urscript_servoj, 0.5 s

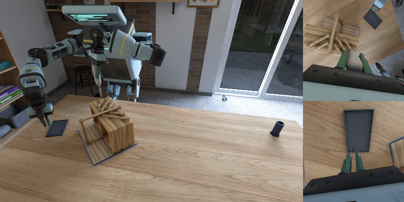R joints 113 20 -111 59 -80 72 4, 631 -183 841, 0 0 -100, -55 83 0, 13. L joints 119 32 -69 110 93 -99 38, 465 90 1103, 18 -16 -97, -65 -76 0, 33. Torso joints 426. Base. Camera 1211 565 1468, -82 -18 -54, -21 98 0
servoj([1.9754, 0.3426, -1.9307, 1.0220, -1.3940, 1.2489, 0.0729]) # right
rq_move(225) # right
servoj([2.0780, 0.5530, -1.2125, 1.9221, 1.6244, -1.7223, 0.6707]) # left
rq_move(178) # left
set_torso([0.426])
set_base([0.000, 0.000, 0.0000])

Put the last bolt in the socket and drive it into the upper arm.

servoj([1.9502, 0.3395, -1.9080, 0.9943, -1.4143, 1.2511, -0.3213]) # right
servoj([2.0800, 0.5529, -1.2112, 1.9210, 1.6263, -1.7241, 0.6705]) # left
rq_move(255) # left
